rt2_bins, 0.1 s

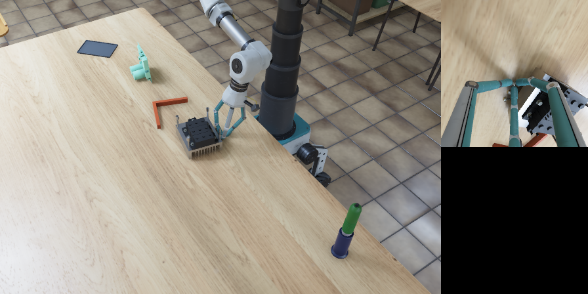R 452 234 13, 22 -5 -97, 96 -18 23, 8, tips 0 -12 198, 9 5 199, -9 4 198. Base. Camera 1095 1188 1141, -38 -58 -72, -84 54 1

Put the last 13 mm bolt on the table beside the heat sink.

0 128 128 128 128 128 128 231 128 126 128 130 129 128 126 129 128 128 128 128
